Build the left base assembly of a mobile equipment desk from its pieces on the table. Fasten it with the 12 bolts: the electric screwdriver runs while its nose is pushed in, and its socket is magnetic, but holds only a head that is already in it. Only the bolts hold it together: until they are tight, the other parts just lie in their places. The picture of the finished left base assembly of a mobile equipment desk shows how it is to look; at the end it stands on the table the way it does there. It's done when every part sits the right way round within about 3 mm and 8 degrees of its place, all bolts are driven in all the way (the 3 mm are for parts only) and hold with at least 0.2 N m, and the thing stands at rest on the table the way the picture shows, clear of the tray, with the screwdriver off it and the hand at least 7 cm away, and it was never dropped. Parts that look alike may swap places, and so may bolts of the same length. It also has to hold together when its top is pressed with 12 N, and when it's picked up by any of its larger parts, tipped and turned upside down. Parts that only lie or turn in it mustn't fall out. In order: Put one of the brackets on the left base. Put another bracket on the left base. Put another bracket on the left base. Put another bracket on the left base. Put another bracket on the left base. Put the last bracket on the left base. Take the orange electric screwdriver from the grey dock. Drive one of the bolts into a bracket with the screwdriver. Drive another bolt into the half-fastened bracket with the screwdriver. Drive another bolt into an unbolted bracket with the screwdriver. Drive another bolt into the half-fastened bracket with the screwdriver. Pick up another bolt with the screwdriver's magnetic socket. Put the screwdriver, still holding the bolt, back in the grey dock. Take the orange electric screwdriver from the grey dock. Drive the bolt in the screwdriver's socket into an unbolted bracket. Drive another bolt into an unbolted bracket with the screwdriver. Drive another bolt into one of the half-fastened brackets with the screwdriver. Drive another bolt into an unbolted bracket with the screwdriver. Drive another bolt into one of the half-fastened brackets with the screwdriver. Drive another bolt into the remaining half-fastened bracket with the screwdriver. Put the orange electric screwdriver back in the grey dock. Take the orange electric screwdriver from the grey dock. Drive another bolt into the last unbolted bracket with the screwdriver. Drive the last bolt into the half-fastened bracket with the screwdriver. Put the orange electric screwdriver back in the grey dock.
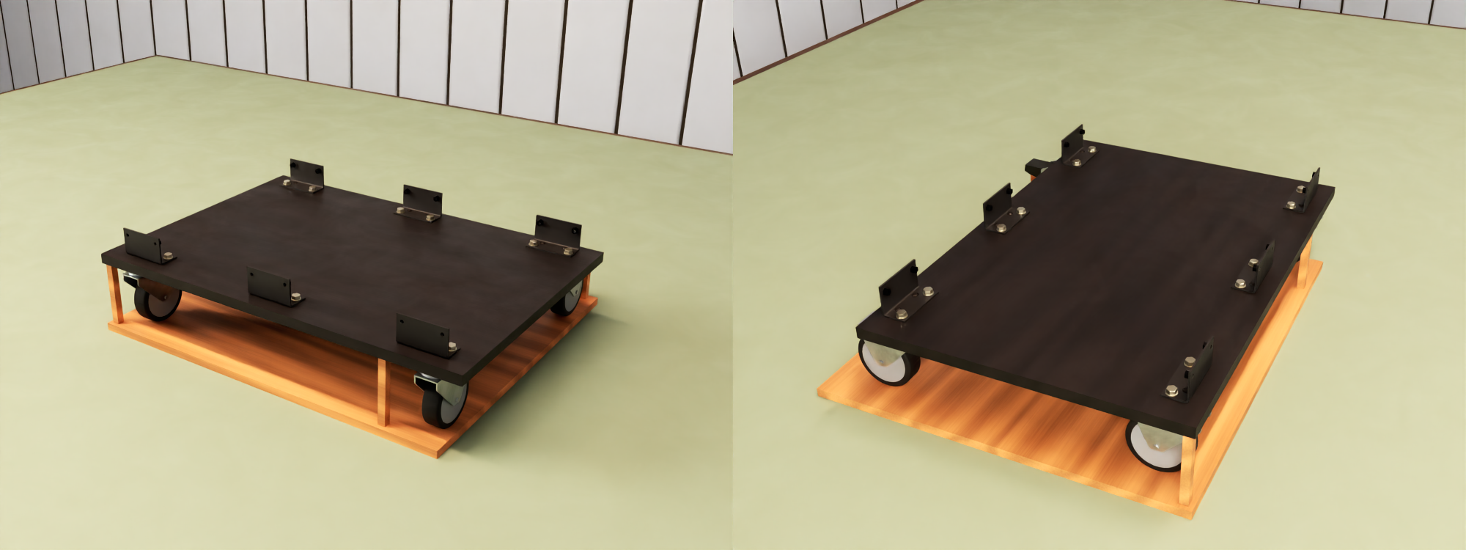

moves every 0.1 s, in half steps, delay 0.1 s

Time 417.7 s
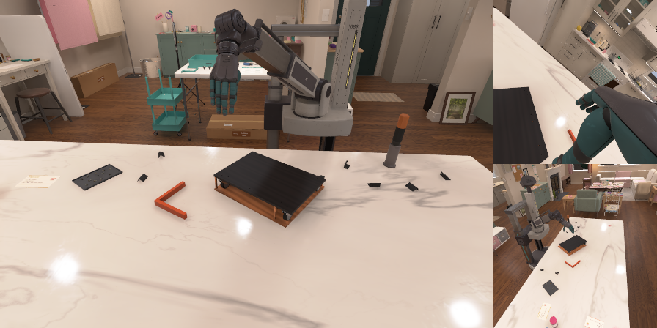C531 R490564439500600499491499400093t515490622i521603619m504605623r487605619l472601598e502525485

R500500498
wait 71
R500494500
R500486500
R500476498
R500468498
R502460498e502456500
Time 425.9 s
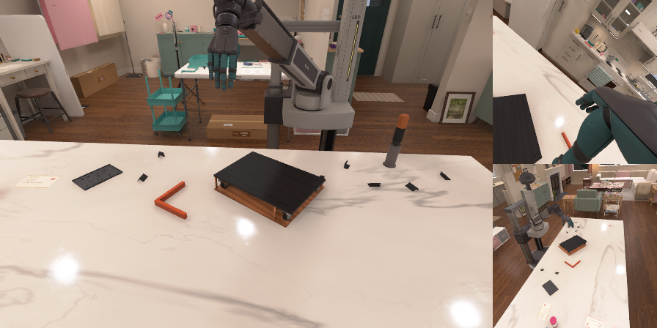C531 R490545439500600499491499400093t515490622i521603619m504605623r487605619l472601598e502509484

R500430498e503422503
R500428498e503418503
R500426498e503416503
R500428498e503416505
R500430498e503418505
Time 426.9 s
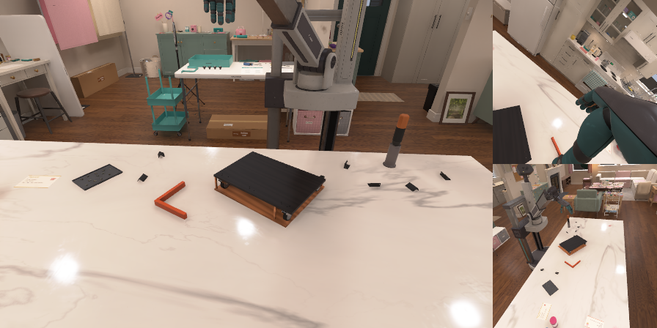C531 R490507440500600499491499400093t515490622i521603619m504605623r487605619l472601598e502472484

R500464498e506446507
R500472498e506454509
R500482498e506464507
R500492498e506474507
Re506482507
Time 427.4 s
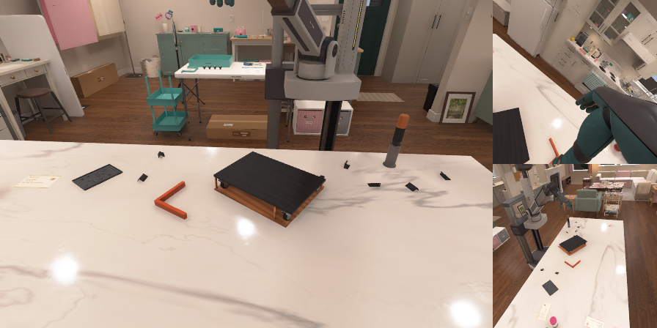C531 R490499440500600499491499400093t515490622i521603619m504605623r487605619l472601598e502463484

Re503488505
Re503490503
hold
hold
hold
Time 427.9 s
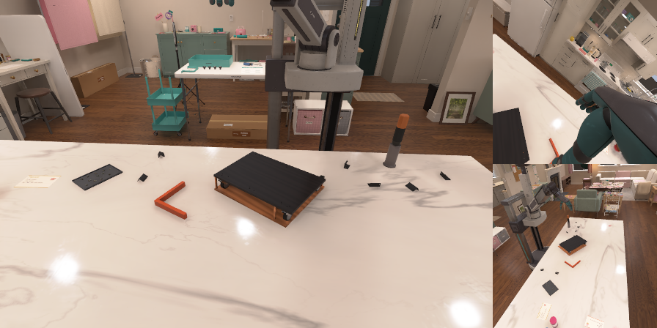C531 R490499439500600499491499400093t515490622i521603619m504605623r487605619l472601598e502461485

Ri499500500m500494501r500499500
Ri497500500m500474499r500482503l500494503
Ri495500500m501447484r501452496l501474507
Rm502442468r502438475l507445495
Ri497500500m502459467r503448462l509441475
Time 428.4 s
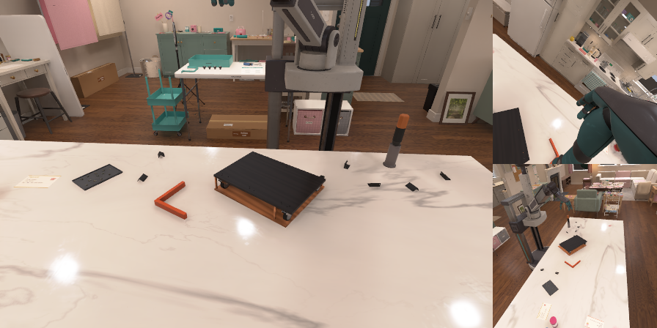C531 R490499439500600499491499400074t515490622i517603619m505554610r488560616l474574605e502461485

Rm501482478r503472463l508459467
Rm501495490r501491483l503485477
Rr501498495l503496489
Rr500499497l501499496
Rr501499495l501499497
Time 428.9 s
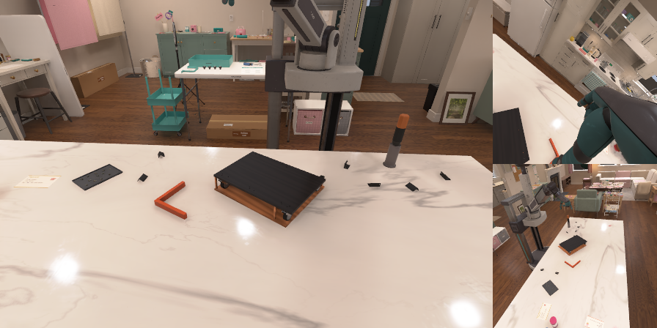C531 R490499439500600499491499400065t515490622i515603619m506537587r491532583l481533573e502461485

Rr500499496
hold
Rl501500500
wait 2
B499494500
B498482500
B496469500
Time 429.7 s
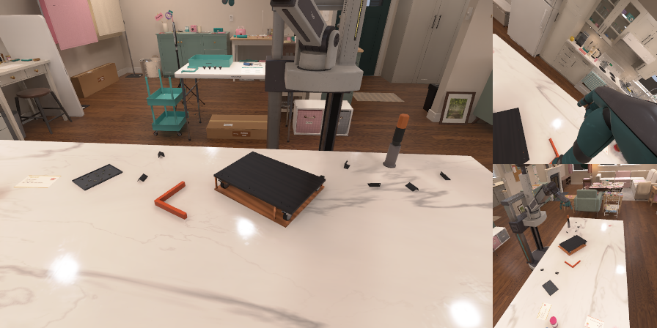C531 R490499439500600499491499400065t515490622i515603619m506537587r491531579l482532570e501461485

B495460500
B494457500
B494460501
B496471501
B498485500
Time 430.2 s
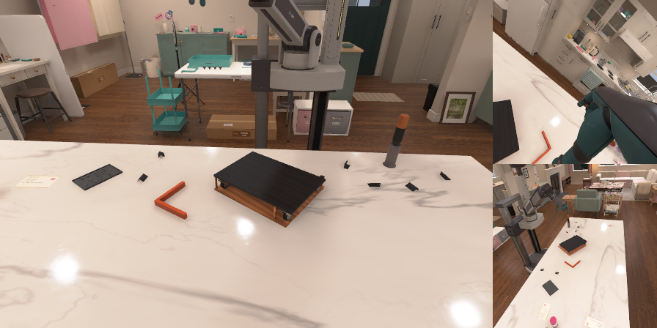C531 R469499444500600499491499400065t515490622i515603619m506537587r491531579l482532570e482461489

hold
hold
hold
hold
hold
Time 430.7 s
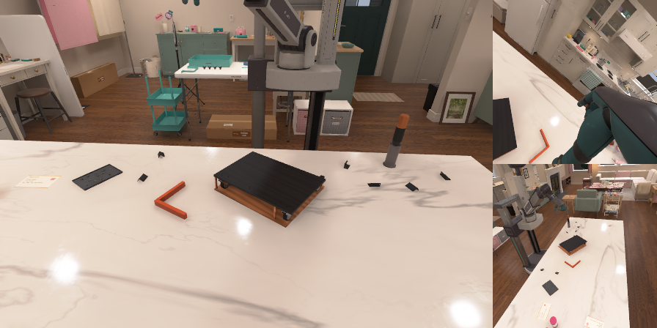C531 R466499445500600499491499400065t515490622i515603619m506537587r491531579l482532570e478461490

hold
hold
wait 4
Rt500502500i500499500
R507500494t500505501i500496501m500499499r500500499
R516500490t500512502i500489503m500498496r500499496l501500498
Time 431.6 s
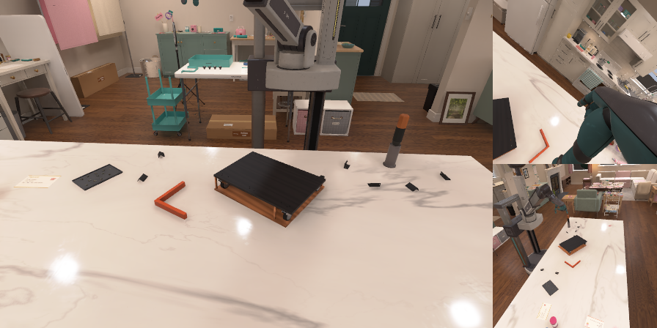C531 R466499445500600499491499400065t515490622i515603619m506537587r491531579l482532570e478461490

R529500481t501528500i501474504m500498496l501499496
R541504474t500498499i500495501m500501501r501500500l500500501
R557512473500498500500t500493498r500501502
R570520474t499491499i499508499
R581530477t500501499i499500499m500500501
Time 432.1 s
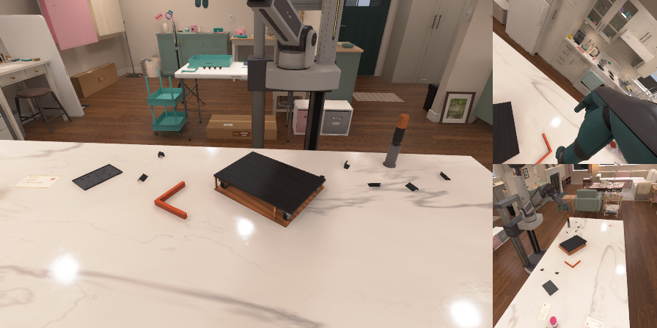C531 R475500440500600499492499400048t515500623i516590622m506536586r492531577l482532570e486462486

R590540482500498500500t500505500i500495497
R595546486t500506498i500493493
R594546489t500505497i500495493
R594552489t500508491i500496493
R592554489500498498500t500509487i500496493
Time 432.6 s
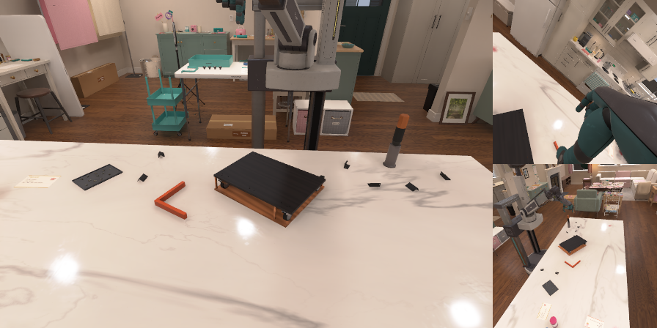C531 R499510436499600499493499400041t515505621i515585616m506536587r491532578l482532571e507472484

R591556494t501510488i501496493
R590560498t500505493i501496493
R588562500500498500500t501505497i501496496
R584564501t501505498i501495498
R584566501i501496500
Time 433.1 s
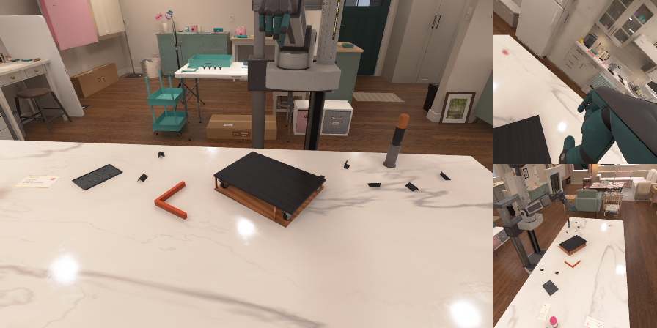C531 R524526435499600499494499400026t516517607i516579605m506536587r491532578l482532571e529487485

R585566503t501504498i501495500
R584568501502498498500t500504498i500495500
R582570500t500504499i500495500
R579570503500498500500t500504500i500495500
R577568505t501504500i501495500
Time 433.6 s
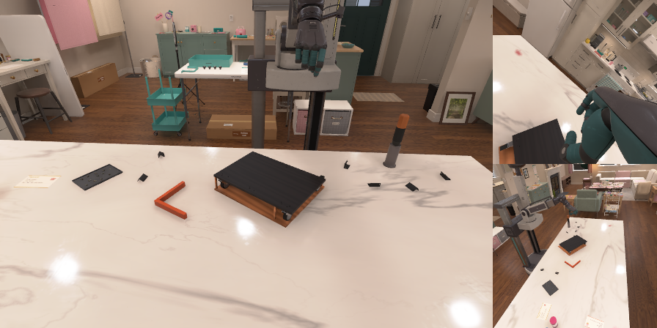C531 R548545435500600500495500400015t517523604i517572605m506536587r491532578l482532571e548502487

R575568505i501495500
R574568508t500502500i500496500
R572570510500498498500t500502500
R570572511t500503500
R568574511t500500499i500498499
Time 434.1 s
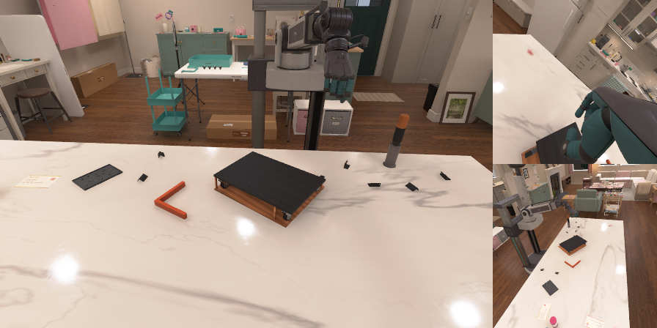C531 R569564438500600499496499400008t517528604i518565605m506536587r491532578l482532571e565518490

R568576511t500504498i501494497m500499498r500499497l501500498
R568578509t501508497i502490495m500498496r500499496l502499496
R568580509500498500500t500501500i500502500m500500501r500499500l500500501
R564582512i499505502r500500501
R561584517l500501502
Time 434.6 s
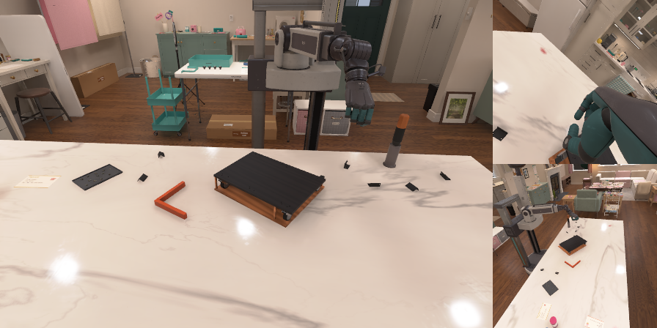C531 R589585441500600499497499400000t518534602i519558602m507535584r491531576l482531568e580535493

R557588518502498498500l500501501
R551590517t500500501
R545590518
R539586518
R531578518
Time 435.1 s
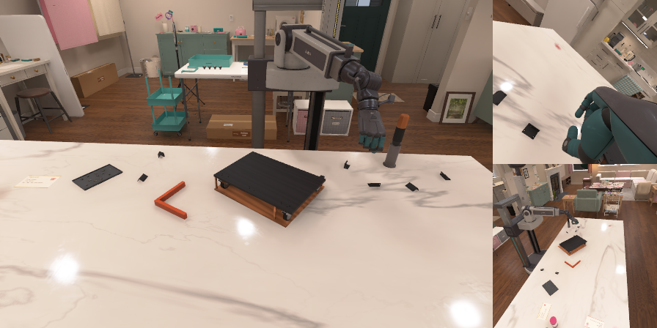C531 R605612446500600500498500400004t518531604i518564605m507536587r491531578l481532570e594559497

R525568519
R514554515
R507540511500498500500
R504532507
R505526503
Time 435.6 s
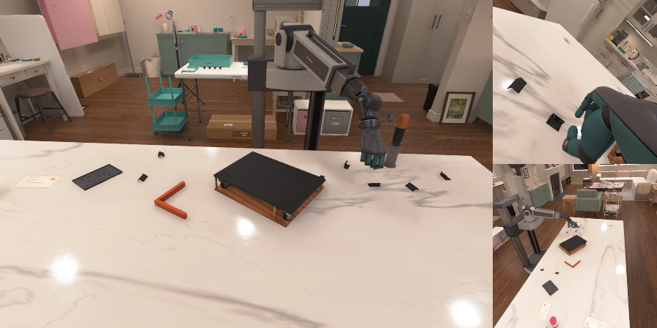C531 R610627450500600500499500400004t518531604i518564605m507536587r491531578l481532570e597569500

R502520502
R500514502
hold
R500502498
hold
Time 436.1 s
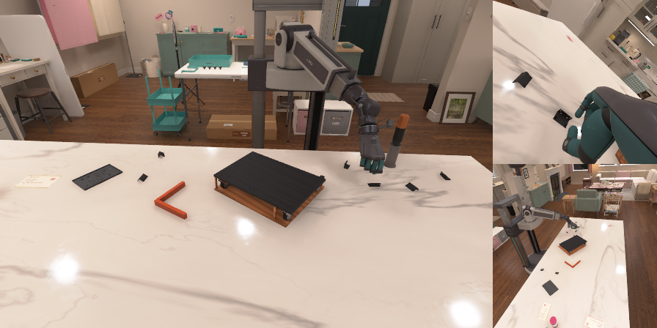C531 R611632451500600500499500400004t518531604i518564605m507536587r491531578l481532570e598573501

hold
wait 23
R500506500
R504520499
R506534499
R505540497
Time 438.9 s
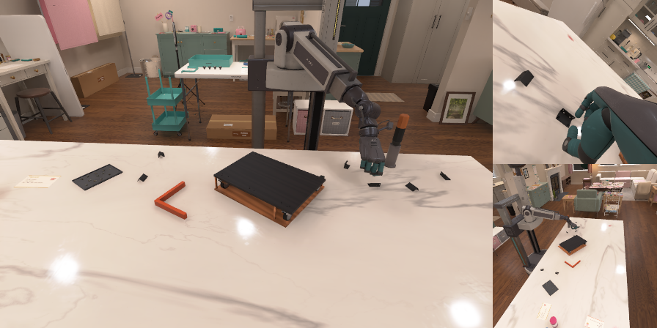C531 R612635451500600500499500400004t518531604i518564605m507536587r491531578l481532570e599575500

R503536497
R501522496500500498500
R498512492
R498506490
R497504488
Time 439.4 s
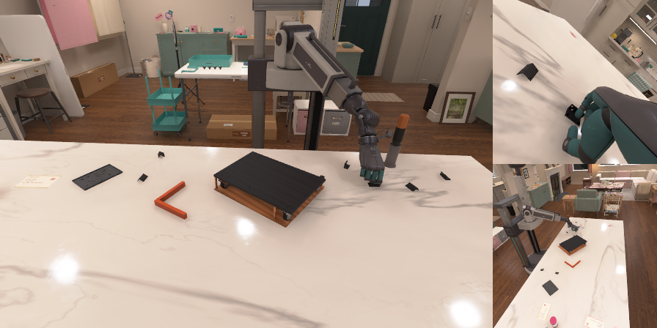C531 R613642450501600500499500400004t518531604i518564605m507536587r491531578l481532570e600581499

R497504488
R498504490
R500504490
R499504488
R497504488
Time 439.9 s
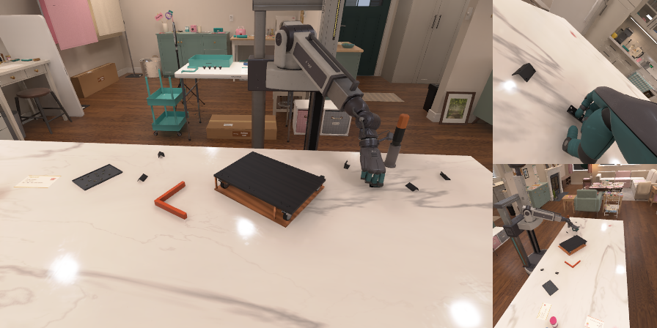C531 R613643447501600500499500400004t518531604i518564605m507536587r491531578l481532570e600582497

R498504490m500501500
R498502492
R499498494m499501501
R498490498i500502502
R498480498i500501501
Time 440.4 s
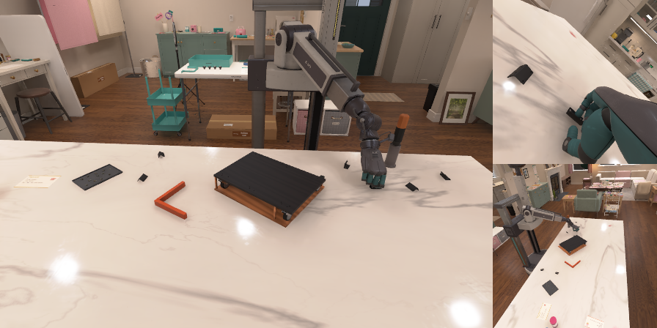C531 R613643445501600500499500400004t518531604i518564605m506536586r491531578l481532570e600583495

R495470497500504500500
R489466496500512500500i500499500
R481470496498522500500
R478478495500528500500
R485486495500520500500
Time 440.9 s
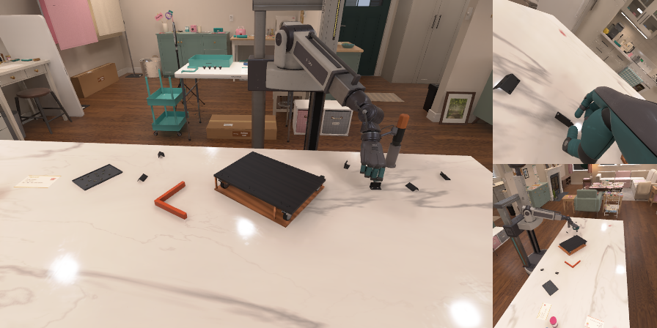C531 R611635445501600499487499401004t517531604i518564605m506536587r491531578l481532570e600577495

R491494498500510500500
hold
hold
R500500498
hold
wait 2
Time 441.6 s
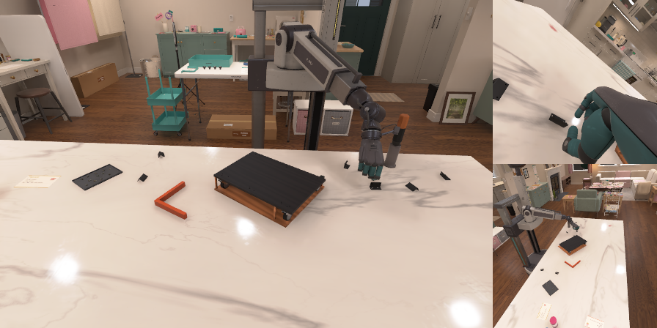C531 R609634445501600499481499402004t517531604i518564605m506536587r491531578l481532570e601575495

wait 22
R502504498500502500500
R508510498500504502500
R512520497500506502500
R514528497502508500500
R509528496502506500500
R505524497
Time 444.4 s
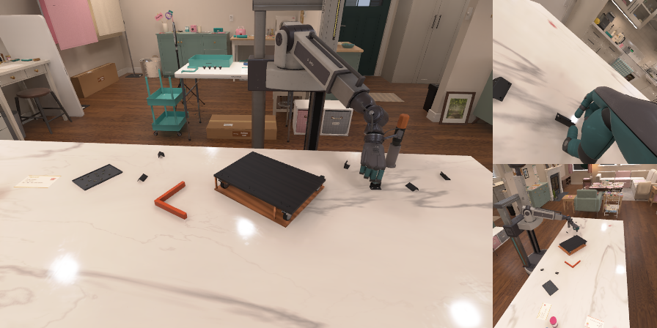C531 R612638444500600500476500403004t517531604i518564605m506536587r491531578l481532570e604579494

R502518498
R500512498
R500506498
R500502498
Ri500499499
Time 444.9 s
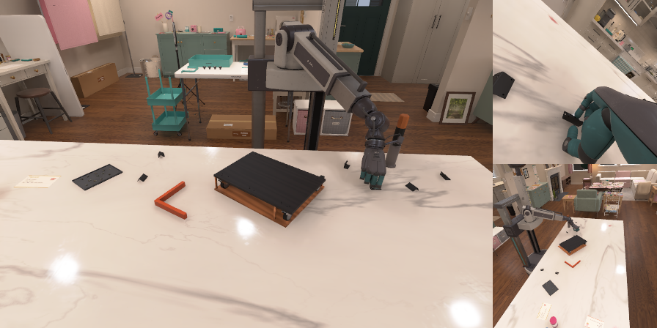C531 R613642444500600500475500403004t517531604i518564605m506536587r491531578l481532570e606582493

Rt500504500i500496499
Rt500505500i500495499
Ri501495499
Rt500503500i501495499
Ri501495499
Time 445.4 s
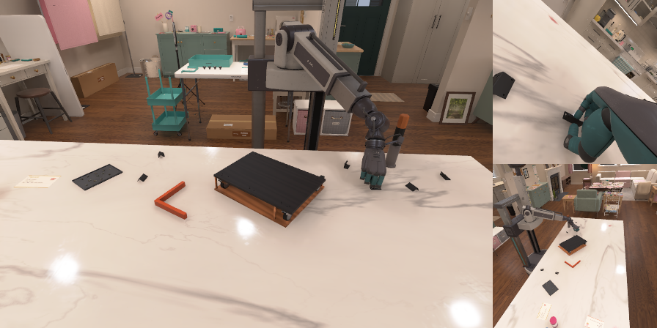C531 R613642444500600500475500403000t517536604i519559604m506536587r491531578l481532570e606582493

Rt500502500i500495499
Rt500503500i500496499
Rt500503500
Rt500503499
Rt500500499
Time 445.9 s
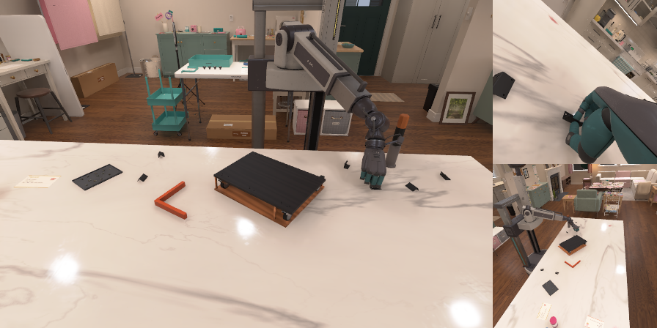C531 R613642444500600500475500403000t517539605i520554603m506536587r491531578l481532570e606582493

Rt501501498i501497498m501499499r500500498l501500499
Rt501502498i501495497m501498496r500499496l502499496
Ri501496497r500499496
Rt500504499i501496498m500498496r500499496l502499496
Rt500504498m500498496r500499496l501499496
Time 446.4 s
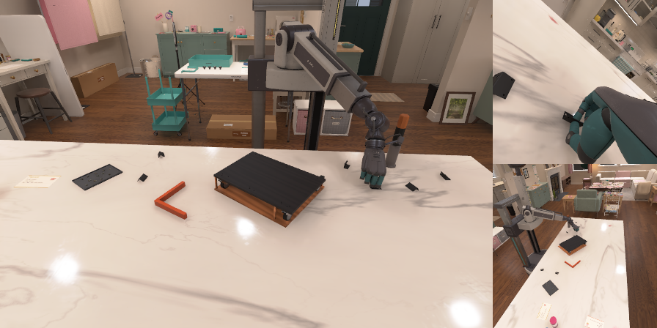C531 R613642444500600500475500403000t518539603i520552602m507534583r492530575l483531567e606582493

R498496498m500498496r500499496
R500490498m500499496r500499496l501500496
R500478500m500499496r500499496
R500464500m500499496r500499496l501500497
R498452500m500500497r500500496
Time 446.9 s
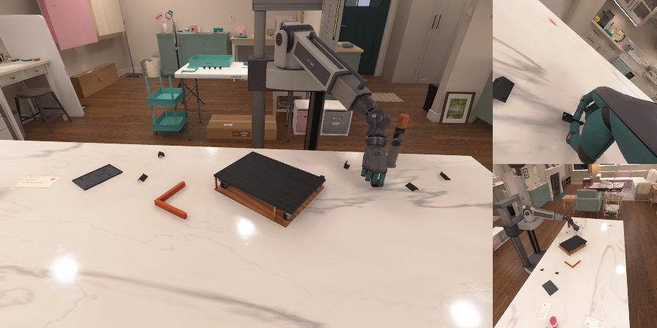C531 R613639444500600500475500403000t517540603i521551602m507532577r492529570l483531561e606580493

R498446498m500500498
R498458498m500501498r500500497
R498476498m500501498r500500497
R498490498t501504498
hold
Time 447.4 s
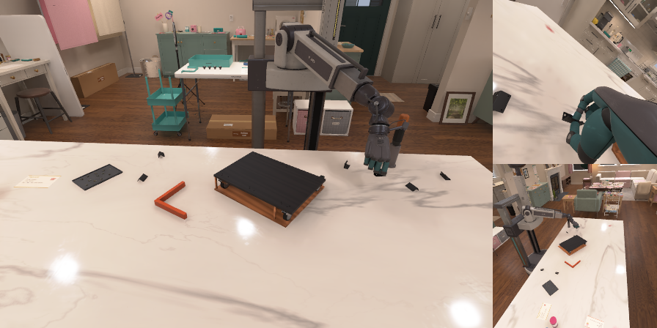C531 R613629444500600500475500403000t517540603i521551602m507533573r492529567l483530559e606571493

hold
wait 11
R493496497498502500500
R483488496498504500500
R462480494494514499500
R439474495490524500500t502504498
